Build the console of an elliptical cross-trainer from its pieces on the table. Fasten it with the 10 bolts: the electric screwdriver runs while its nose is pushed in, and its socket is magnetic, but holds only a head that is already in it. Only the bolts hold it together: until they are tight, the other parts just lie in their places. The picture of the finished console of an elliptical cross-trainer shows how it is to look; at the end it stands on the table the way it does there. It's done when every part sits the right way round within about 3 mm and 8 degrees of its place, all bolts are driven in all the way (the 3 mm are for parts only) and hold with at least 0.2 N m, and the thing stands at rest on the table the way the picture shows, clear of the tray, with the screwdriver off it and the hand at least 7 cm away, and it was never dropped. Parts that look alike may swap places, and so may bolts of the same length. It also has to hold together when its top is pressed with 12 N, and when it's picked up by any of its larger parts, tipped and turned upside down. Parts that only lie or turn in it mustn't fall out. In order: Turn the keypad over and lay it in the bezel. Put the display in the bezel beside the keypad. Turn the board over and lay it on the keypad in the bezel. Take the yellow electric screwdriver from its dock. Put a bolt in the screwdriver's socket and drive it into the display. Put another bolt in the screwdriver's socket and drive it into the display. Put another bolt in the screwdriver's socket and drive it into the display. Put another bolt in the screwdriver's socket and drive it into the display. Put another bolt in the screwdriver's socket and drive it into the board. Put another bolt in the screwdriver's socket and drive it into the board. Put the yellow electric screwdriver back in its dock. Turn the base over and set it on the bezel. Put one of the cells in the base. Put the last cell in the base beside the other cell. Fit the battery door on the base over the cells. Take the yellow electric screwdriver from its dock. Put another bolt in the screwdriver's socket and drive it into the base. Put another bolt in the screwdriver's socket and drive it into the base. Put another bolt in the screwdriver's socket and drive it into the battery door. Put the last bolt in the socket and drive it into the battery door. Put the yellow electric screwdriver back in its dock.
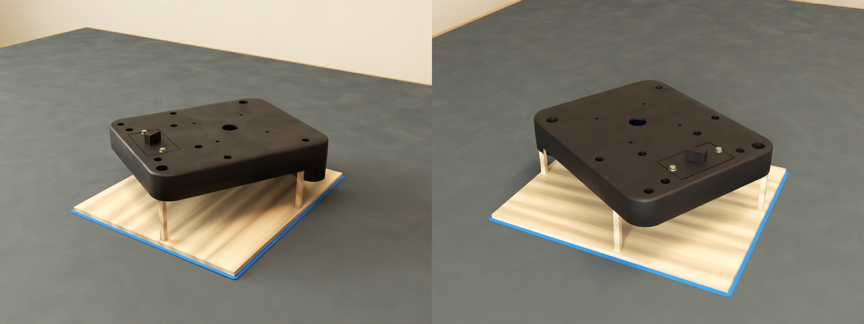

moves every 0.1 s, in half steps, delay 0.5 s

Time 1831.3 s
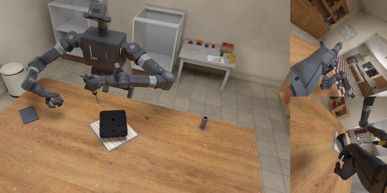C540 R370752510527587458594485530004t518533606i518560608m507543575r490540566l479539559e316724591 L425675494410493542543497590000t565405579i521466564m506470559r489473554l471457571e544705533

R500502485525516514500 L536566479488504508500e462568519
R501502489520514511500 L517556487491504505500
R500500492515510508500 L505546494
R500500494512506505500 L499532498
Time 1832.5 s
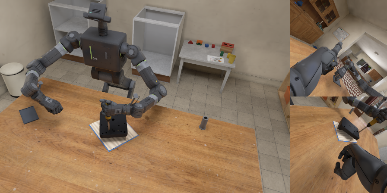C540 R369754503500600500600500499004t518533606i518560608m507543575r490540566l479539559e324717572 L447704482414490550548517586000t565405579i521466564m506470559r489473554l471457571e535735545

hold
hold
hold
hold
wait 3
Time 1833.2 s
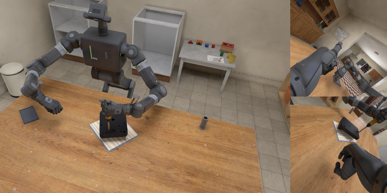C540 R369754503500600500600500499004t518533606i518560608m507543575r490540566l479539559e324717572 L447704482414490550548517586000t565405579i521466564m506470559r489473554l471457571e535735545

hold
hold
hold
hold
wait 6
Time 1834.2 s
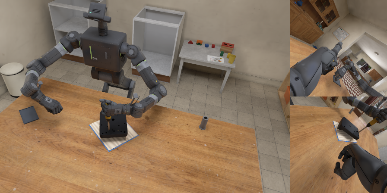C540 R369754503500600500600500499004t518533606i518560608m507543575r490540566l479539559e324717572 L447704482414490550548517586000t565405579i521466564m506470559r489473554l471457571e535735545

hold
hold
hold
hold
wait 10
